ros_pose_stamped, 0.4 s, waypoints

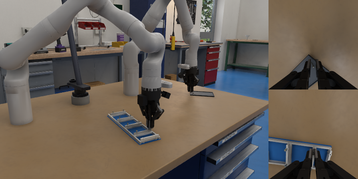R 528 16 51, -1 1 -100, 100 -9 -1, 5. L 310 612 44, 1 7 -100, -98 21 0, 13. Camera 1093 -584 408, -71 65 -26, 67 74 1
right_pose: {position: {x: 0.5283, y: 0.0160, z: 0.0514}, orientation: {x: -0.738, y: -0.675, z: 0.000, w: 0.005}}
right_gripper: {position: 0.0052}
left_pose: {position: {x: 0.3104, y: 0.6116, z: 0.0439}, orientation: {x: -0.629, y: 0.777, z: 0.022, w: 0.027}}
left_gripper: {position: 0.0130}

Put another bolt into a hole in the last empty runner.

right_pose: {position: {x: 0.5307, y: 0.0142, z: 0.0504}, orientation: {x: -0.880, y: -0.475, z: -0.001, w: 0.002}}
right_gripper: {position: 0.0000}
